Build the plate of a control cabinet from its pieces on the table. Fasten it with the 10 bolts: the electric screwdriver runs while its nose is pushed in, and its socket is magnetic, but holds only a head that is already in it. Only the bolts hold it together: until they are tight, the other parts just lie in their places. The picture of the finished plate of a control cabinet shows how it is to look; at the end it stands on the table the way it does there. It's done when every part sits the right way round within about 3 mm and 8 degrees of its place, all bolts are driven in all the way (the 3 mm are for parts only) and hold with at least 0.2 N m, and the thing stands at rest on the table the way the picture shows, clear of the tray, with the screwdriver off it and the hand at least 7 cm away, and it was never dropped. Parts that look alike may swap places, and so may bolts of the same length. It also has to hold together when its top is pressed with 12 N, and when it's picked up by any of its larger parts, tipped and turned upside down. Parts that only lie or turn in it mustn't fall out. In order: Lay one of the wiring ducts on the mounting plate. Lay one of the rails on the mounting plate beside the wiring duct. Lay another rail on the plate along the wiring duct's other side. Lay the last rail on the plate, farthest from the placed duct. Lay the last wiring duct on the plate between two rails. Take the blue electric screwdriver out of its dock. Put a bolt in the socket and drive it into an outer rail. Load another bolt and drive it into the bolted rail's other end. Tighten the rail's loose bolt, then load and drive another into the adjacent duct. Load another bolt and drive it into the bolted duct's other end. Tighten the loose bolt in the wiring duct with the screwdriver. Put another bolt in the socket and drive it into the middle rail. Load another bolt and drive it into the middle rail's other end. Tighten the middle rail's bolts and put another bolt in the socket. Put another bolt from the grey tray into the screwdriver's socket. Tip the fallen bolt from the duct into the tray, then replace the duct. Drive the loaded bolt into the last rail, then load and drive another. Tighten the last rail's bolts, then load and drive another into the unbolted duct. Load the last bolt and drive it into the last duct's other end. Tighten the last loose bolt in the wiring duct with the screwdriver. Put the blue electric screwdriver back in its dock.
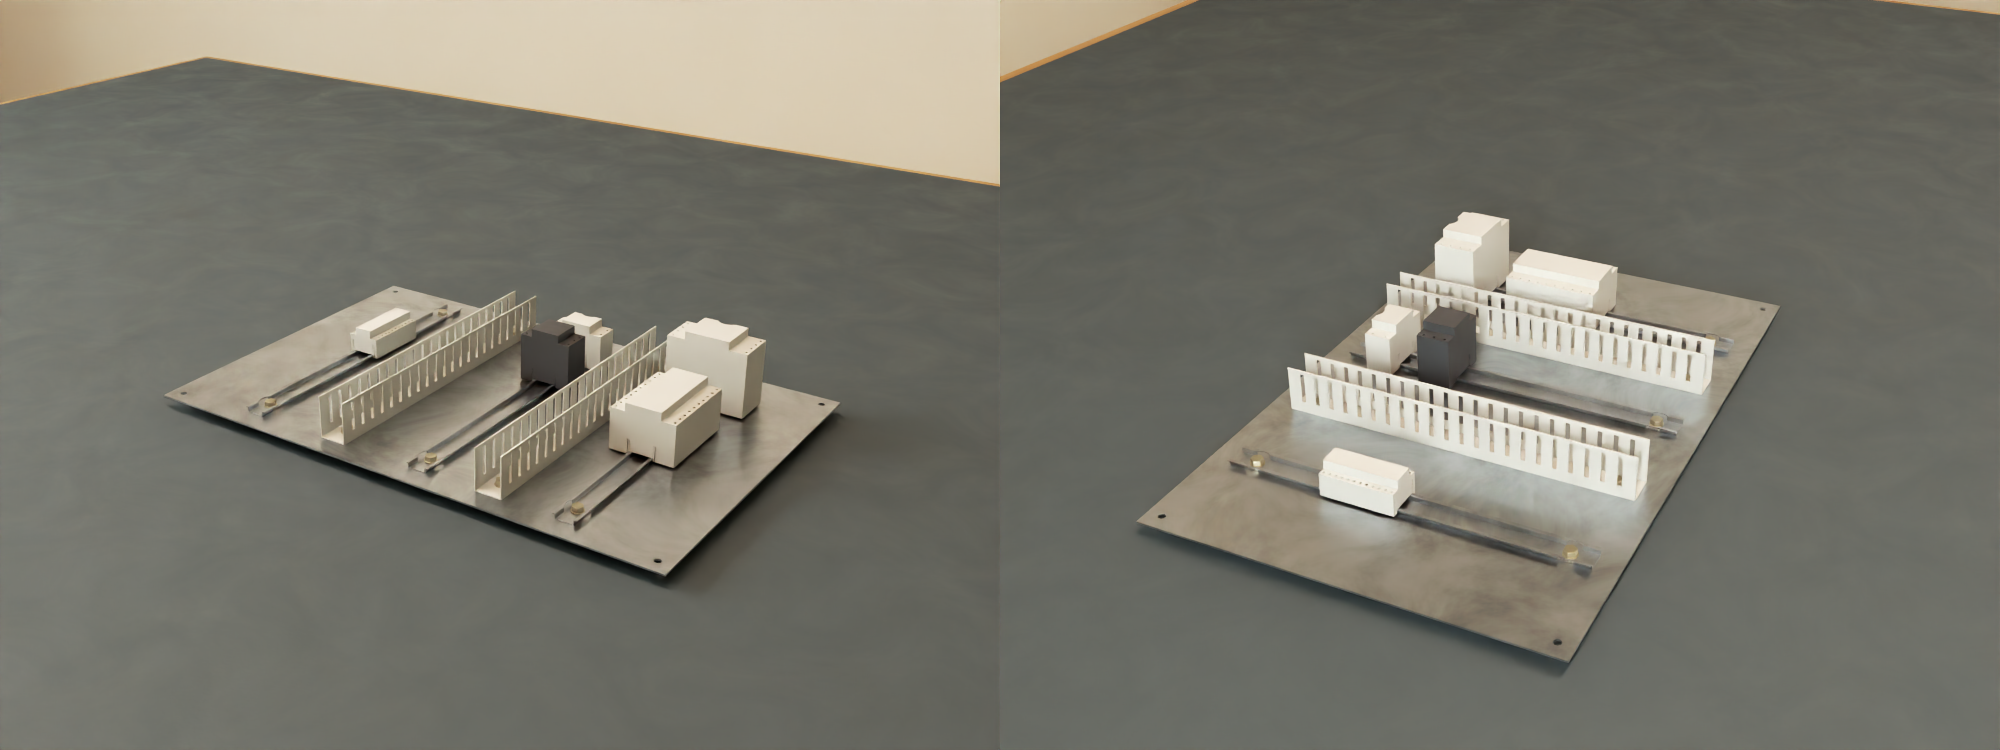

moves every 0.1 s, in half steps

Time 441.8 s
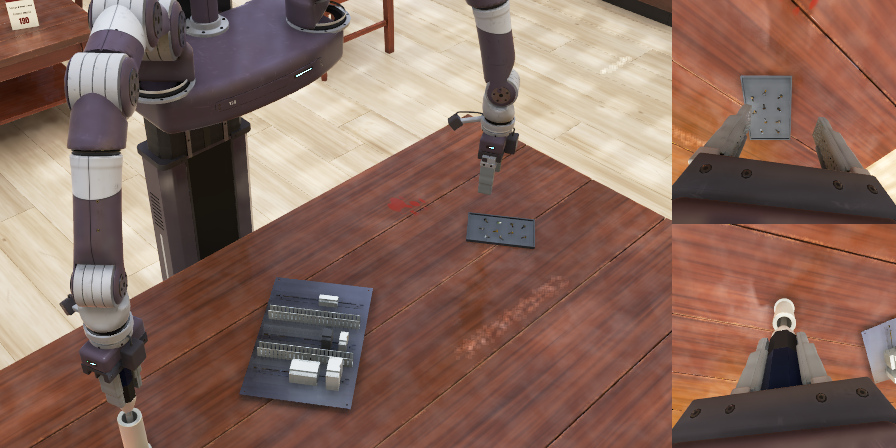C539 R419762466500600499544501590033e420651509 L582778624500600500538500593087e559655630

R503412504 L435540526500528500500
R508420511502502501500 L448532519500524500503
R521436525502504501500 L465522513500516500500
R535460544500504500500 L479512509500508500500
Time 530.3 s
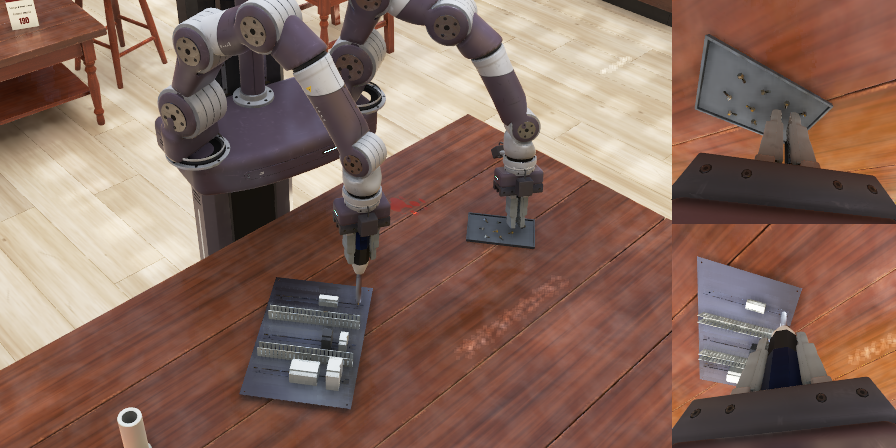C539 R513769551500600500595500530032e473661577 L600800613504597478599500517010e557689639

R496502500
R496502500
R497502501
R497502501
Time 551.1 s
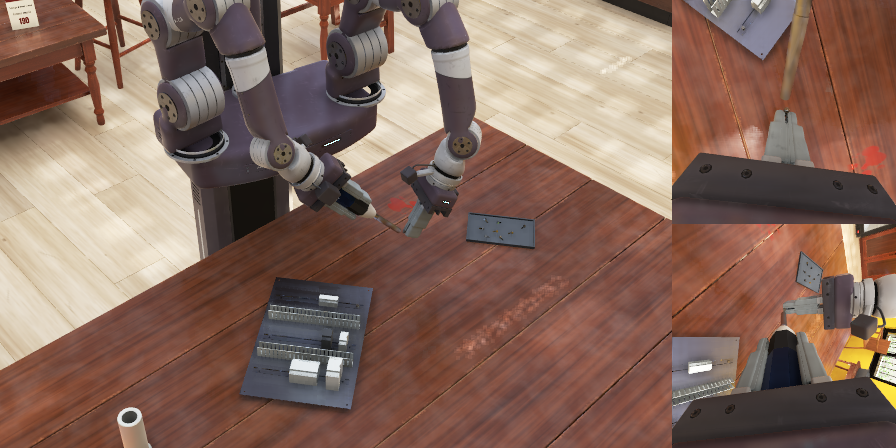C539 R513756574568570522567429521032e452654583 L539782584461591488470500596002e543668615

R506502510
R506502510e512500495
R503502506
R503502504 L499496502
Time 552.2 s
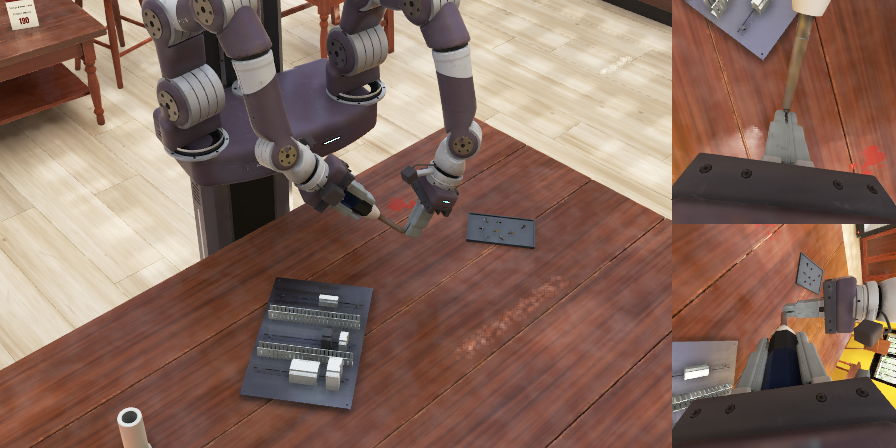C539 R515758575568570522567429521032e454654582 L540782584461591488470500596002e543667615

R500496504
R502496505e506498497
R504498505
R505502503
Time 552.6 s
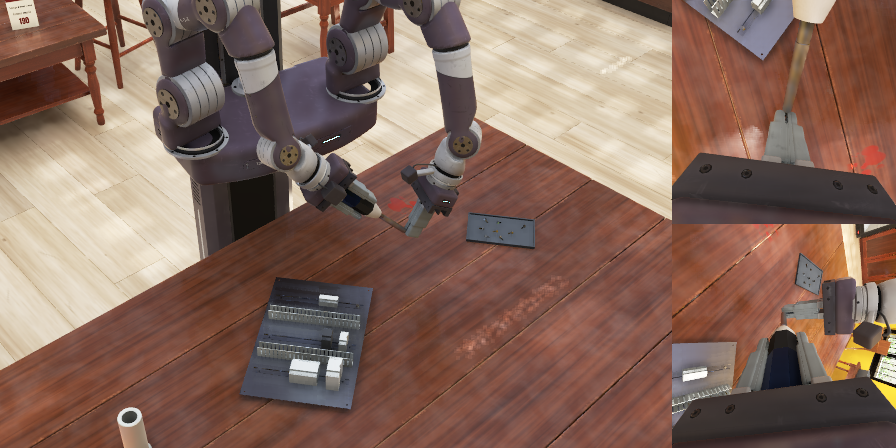C539 R516758576568570522567429521032e455654582 L539782584461591488470500596002e543667614

R503504504
R504504505499500497500
R506504506
R506504506
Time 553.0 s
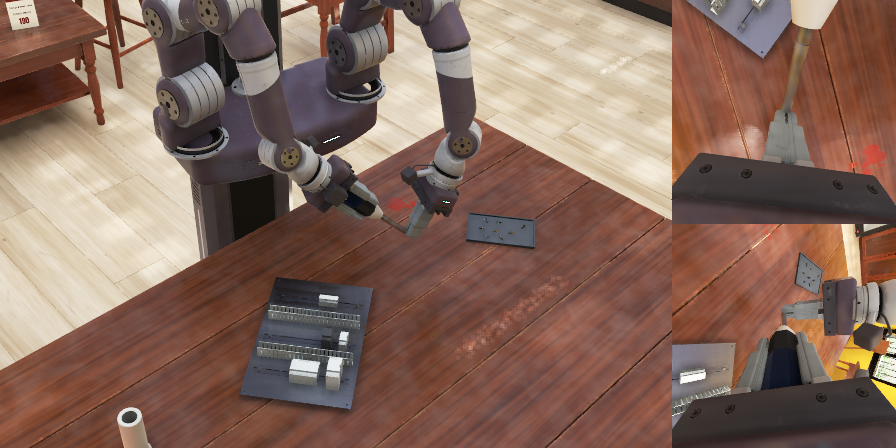C539 R517759576568570521567429521032e456655582 L540782584462592488470500596002e543667614

R504504505
R503504504
R503502504
R501498503
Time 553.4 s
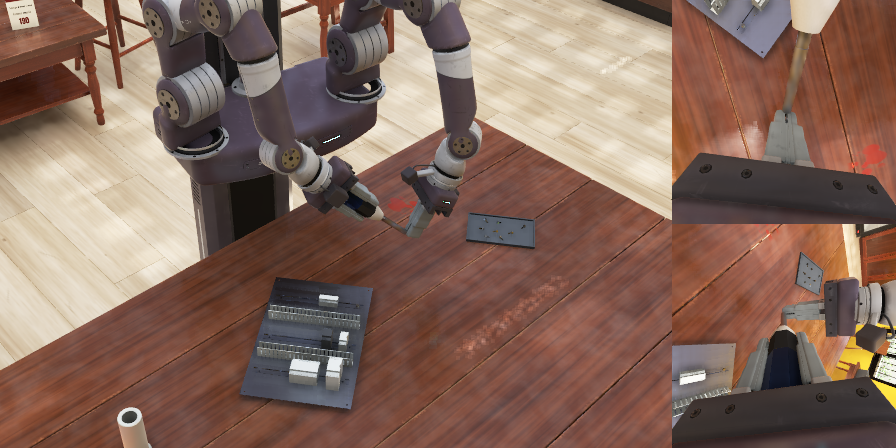C539 R517759576568570521567429521032e456656581 L540782584462592488470500596001e543667614

R499494502
R497494501
R497492501
hold
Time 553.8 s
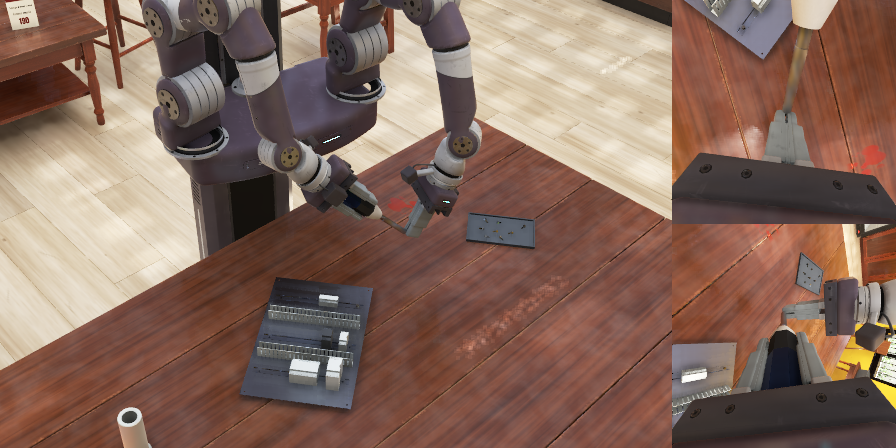C539 R516759576568570521567429521032e456655582 L540782584461591488470500596002e543667614

R500494500
hold
hold
hold
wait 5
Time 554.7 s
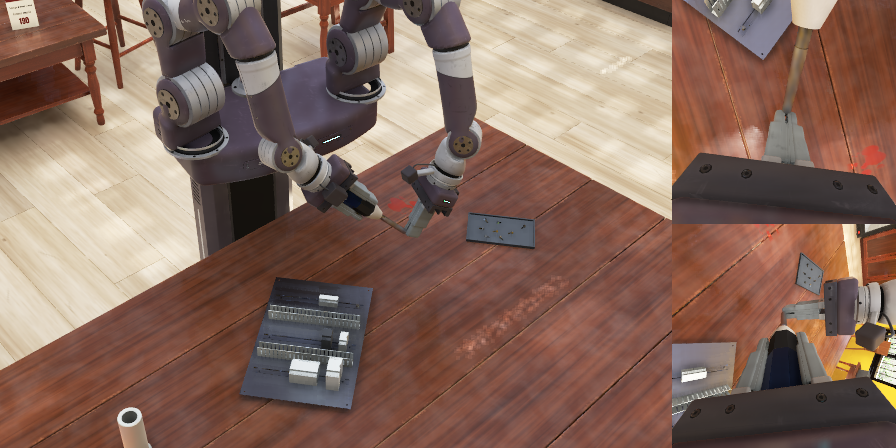C539 R516758576568570522567429521032e456655582 L540782584461591488470500595002e543667614

hold
hold
L497502501500500500514
L497502501500500500511
hold
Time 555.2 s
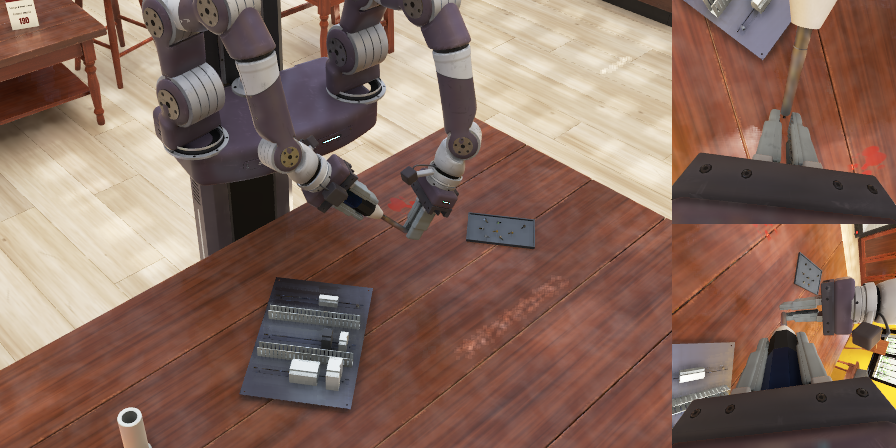C539 R517758576568570521566428521032e456655582 L539782584461591488470500595013e543667614

R495494502 L501500503
R490490501 L503502504
R479484497501500503500 L511506506498504499500
R470480493503498506500 L517510507496508498500
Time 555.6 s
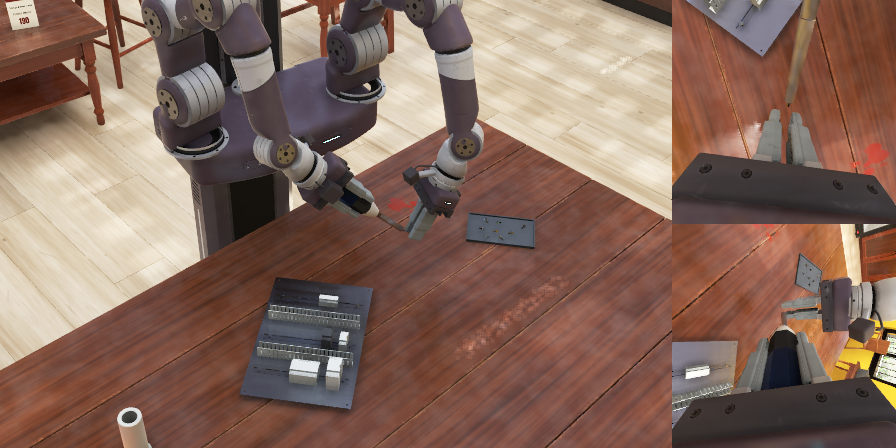C539 R514756575567570522567429521032e454653582 L541784585461591488472501596013e544668614

R460484490508492514500 L522512510494516494500
R453492486511490522500 L526510512490524492500
R448498483509488530500 L529506514487530491500
R444502481504488534500 L528506515485534490500
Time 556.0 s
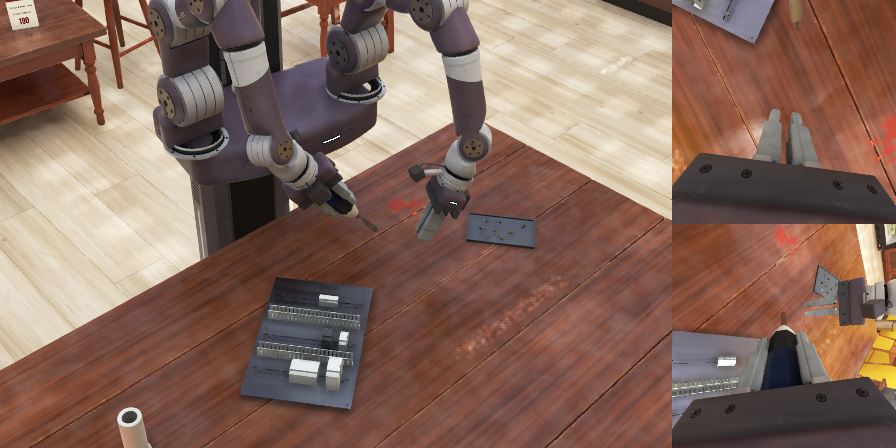C539 R504755572552579531577440522032e453648578 L547786587464592488491510599013e547670615

R441504479500492537500 L526504514485534490500
R440504476495494538500 L526502514487534491500
R439506474490496538500 L528502515487534491500
R438504471484498537500 L527504513487534491500
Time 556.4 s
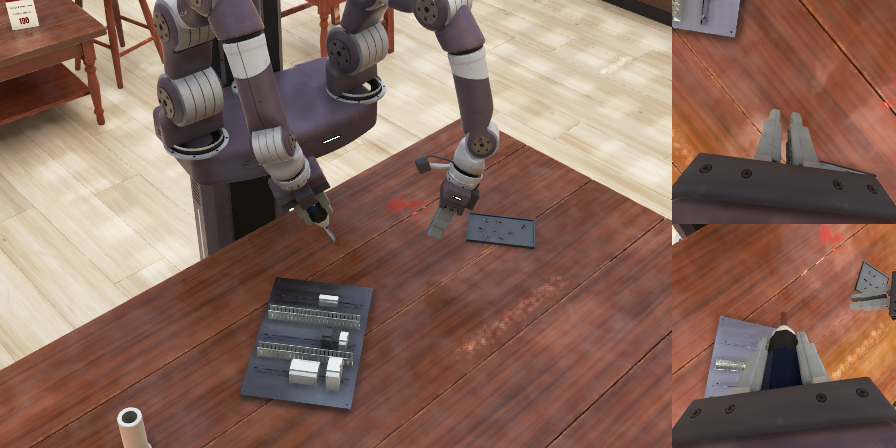C539 R491756566528591530589464527032e453644577 L553787590466593487517520597013e549671618

R438504471479500534500 L527504513490536490500
R440502472475500532500 L527504513490536490503
R442504473473502529500 L529502514488534489500
R446502473471504523500 L528502515490534490496
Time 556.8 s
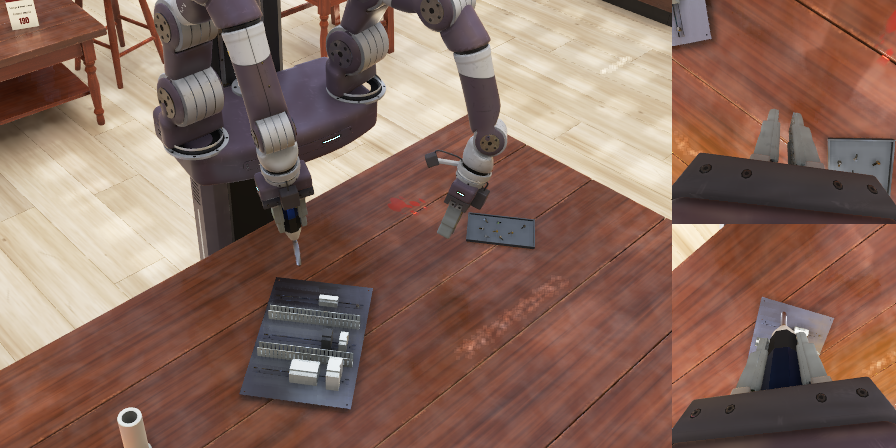C539 R481757561510598515594486530032e452641580 L558788592469594487540525588016e551672620

R460510478475504516500 L527502517490536490500
R471526482480502512500 L525504516490536490500
R484536491489500508500 L526504514490536490500
R494540499494500503500 L529504514491536491500
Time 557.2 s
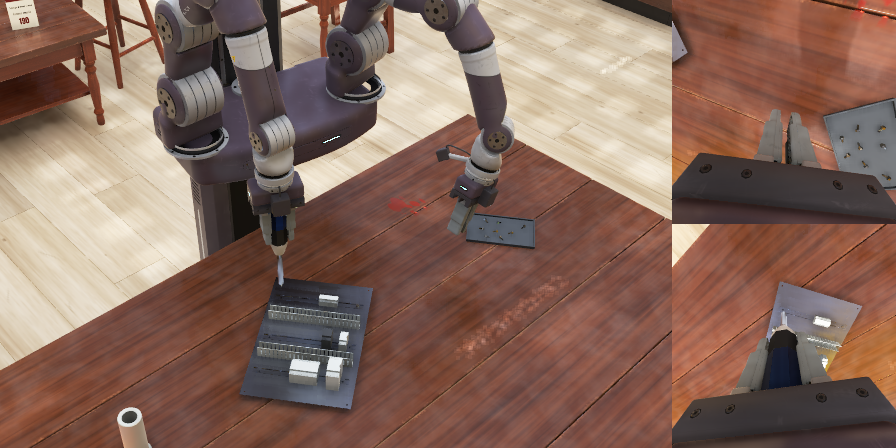C539 R474762557501600501596499530032e453642579 L565789595473595488563527573011e553673622

R496534503 L528504515491536491500
R498524504 L528502515491534491500
R499510502 L528502515491534491500
L529502514492536489503
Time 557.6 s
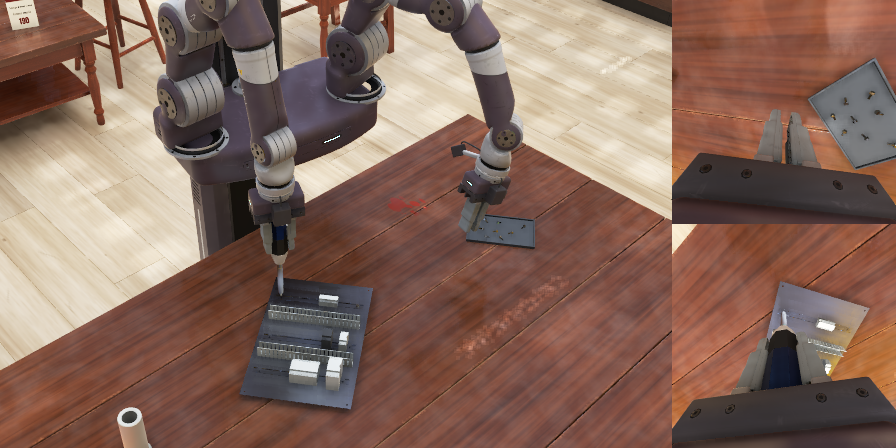C539 R474768557500600500595500530032e457646575 L571790598476596488581527552011e555675624

L526504514492538489500
L526502514492536489496
L528502515493536492500
L528504515493536492500
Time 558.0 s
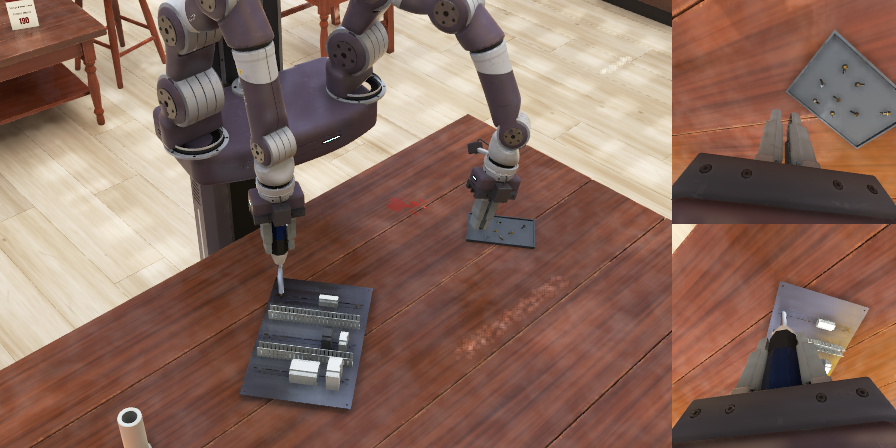C539 R474768557501600500595500530032e457646575 L578791601479597489595523523010e557676626

L529504514494536490500
L529504514494536490500
L528504515494536490500
L526504514494536490500
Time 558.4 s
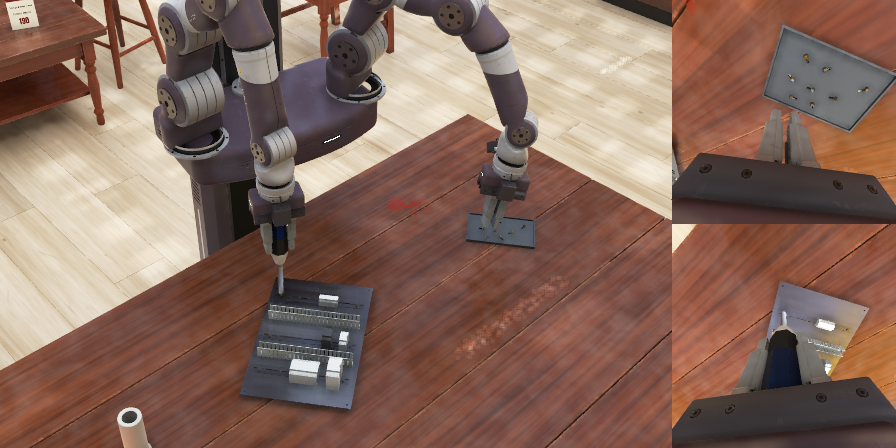C539 R474768557501600500595500530032e457646575 L584792604483598489599516496010e559678628

L527502513496538491500
L528504515496538491503
L530504516496536491500
L528502515496536491496
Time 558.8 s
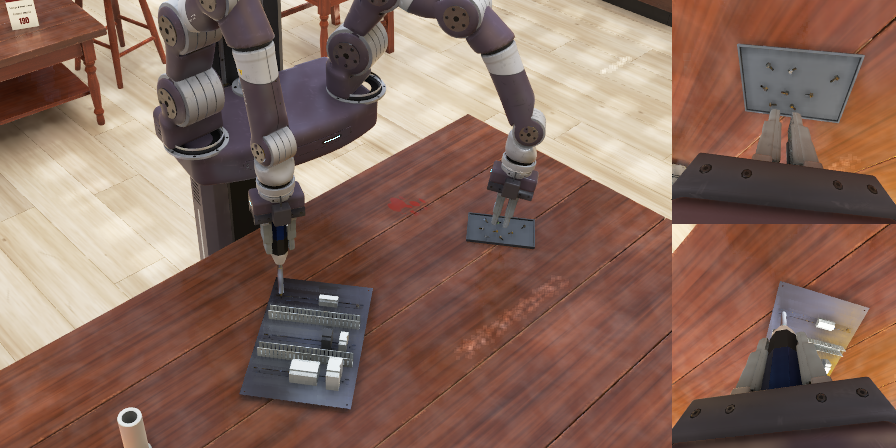C539 R474768557501600500595500530032e457646575 L591793607486599491594510468013e561680629

L528502515499536490500
L528502515499536490500
L528504515498538492500
L528504515498538492500
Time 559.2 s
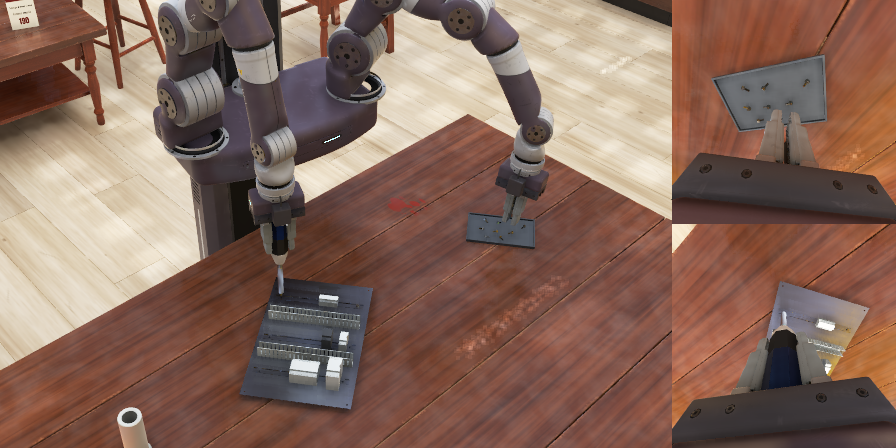C539 R474768557501600500595500530032e457646575 L596794610490599492584505447009e564682631

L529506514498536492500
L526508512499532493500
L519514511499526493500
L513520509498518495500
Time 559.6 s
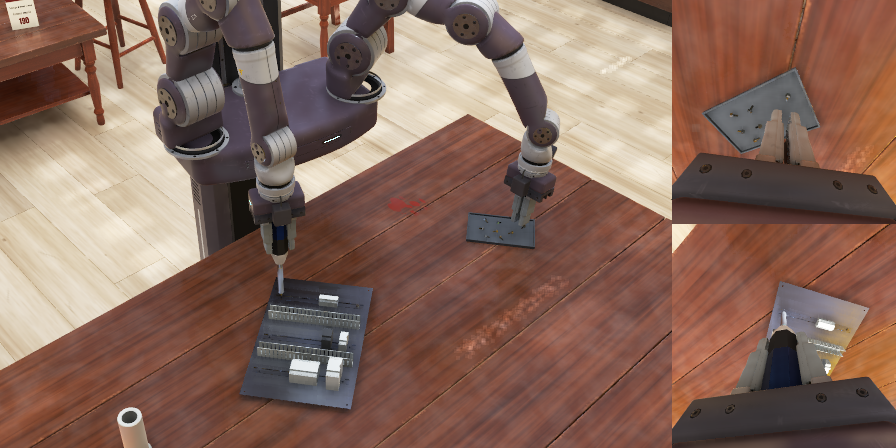C539 R474768557500600500595500530032e457646575 L602797612493600493568500427009e566685632

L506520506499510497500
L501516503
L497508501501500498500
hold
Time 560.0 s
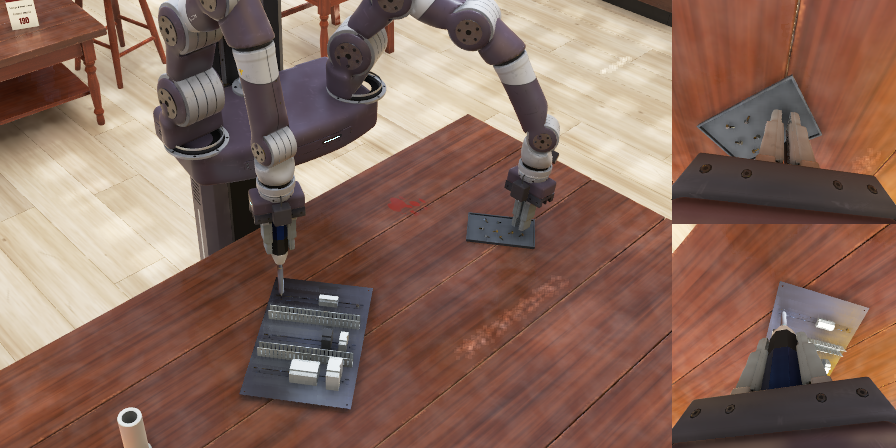C539 R475768557500600500595500530032e457646575 L603800613494600494566499425009e567688632

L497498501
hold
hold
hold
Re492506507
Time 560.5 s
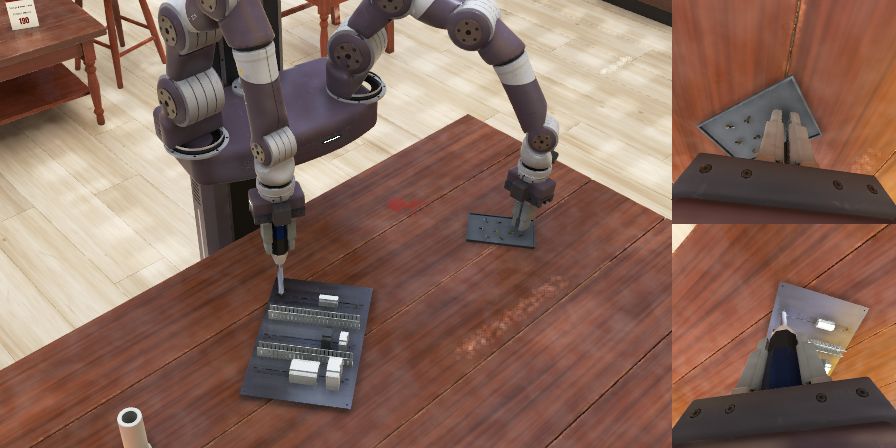C539 R474768557500600500595500530032e457646575 L603800613494600494566499425009e567688632

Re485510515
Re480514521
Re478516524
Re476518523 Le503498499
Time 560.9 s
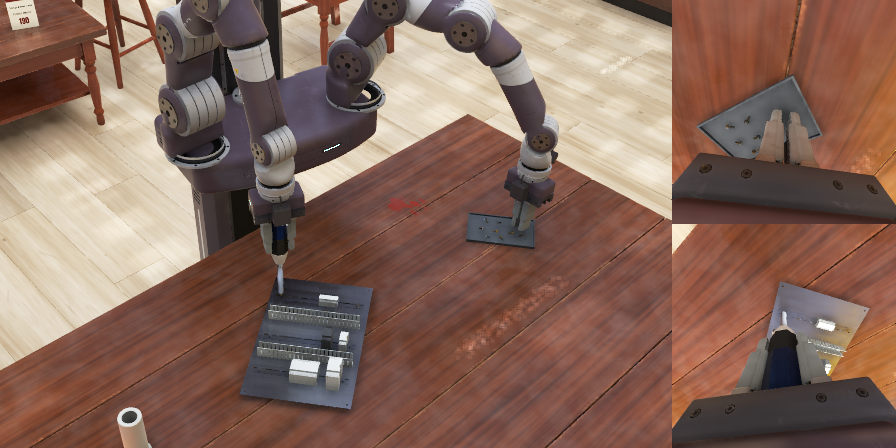C539 R474768557500600500595500530032e454648579 L603801613494600494566499425009e566689632

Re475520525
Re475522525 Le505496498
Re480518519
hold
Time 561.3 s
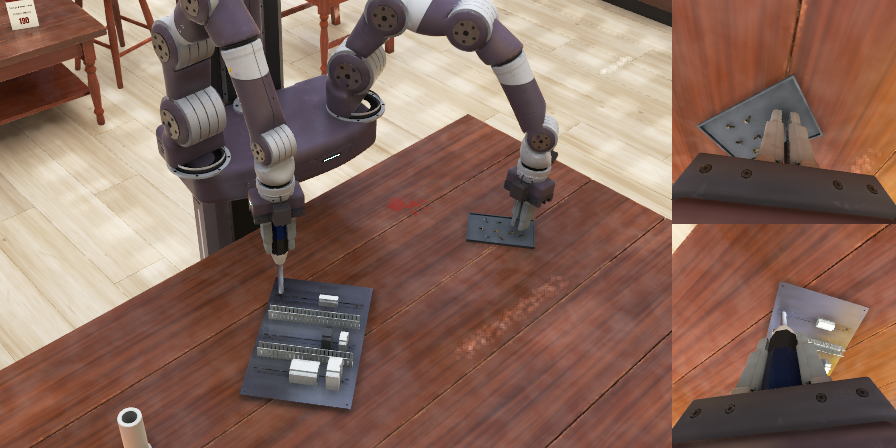C539 R474768557500600500595500530032e449652585 L603800613494600494566499425009e566688632

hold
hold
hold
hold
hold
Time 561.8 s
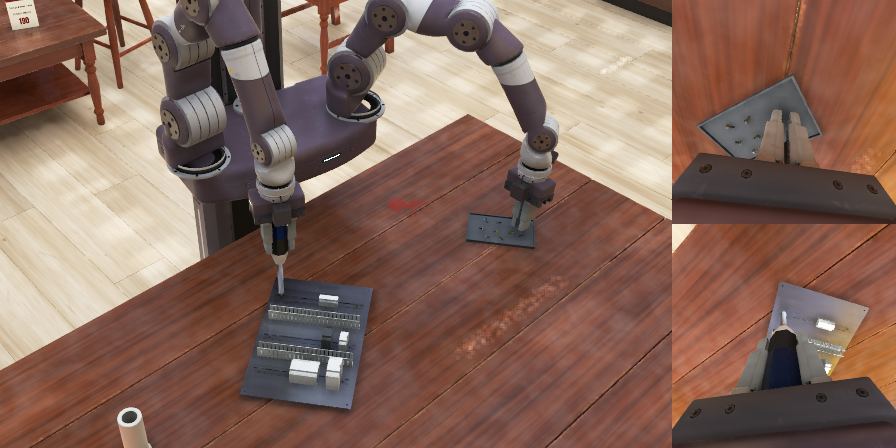C539 R474768557500600500595500530032e449652585 L603800613494600494566499425009e566688632

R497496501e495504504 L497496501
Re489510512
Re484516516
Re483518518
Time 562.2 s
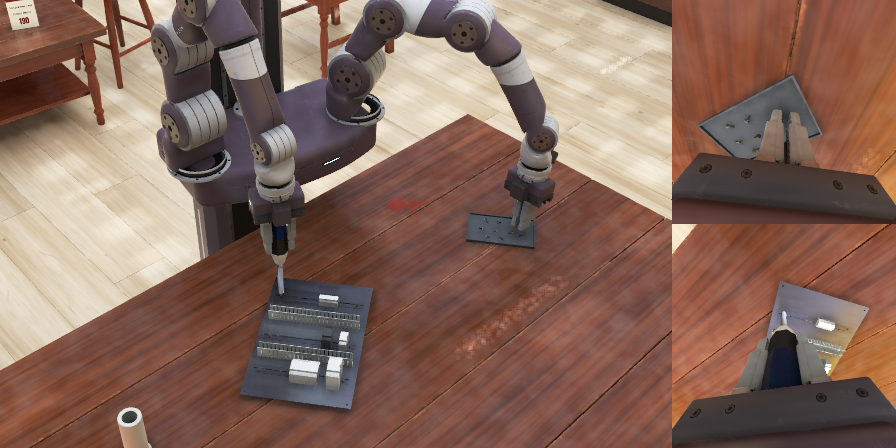C539 R474768557500600500595500530032e447654587 L603800613494600494566499425009e565689632

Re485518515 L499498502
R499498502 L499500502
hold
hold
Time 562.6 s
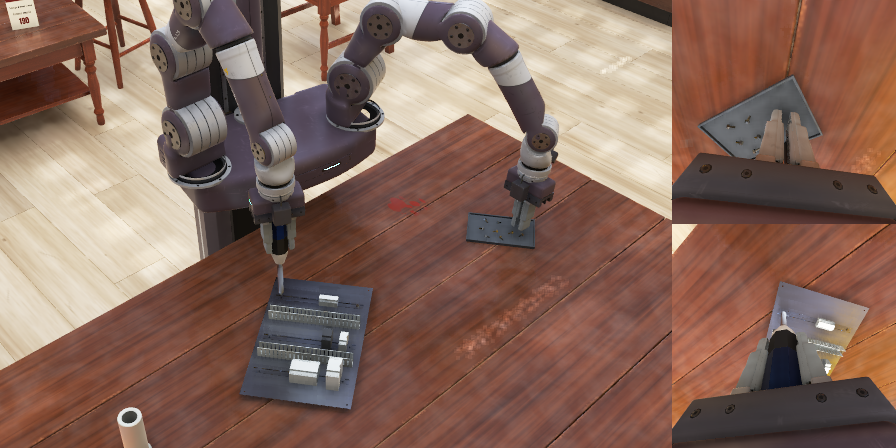C539 R474768557500600500596500530032e445656589 L603800613494600494566499425009e564690633

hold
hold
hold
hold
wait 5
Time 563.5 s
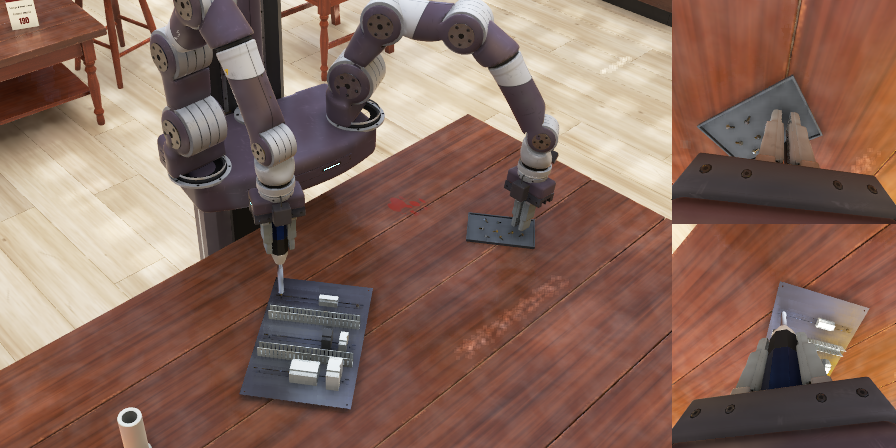C539 R474768557500600500595500530032e445656589 L603800613494600494566499425009e565690633

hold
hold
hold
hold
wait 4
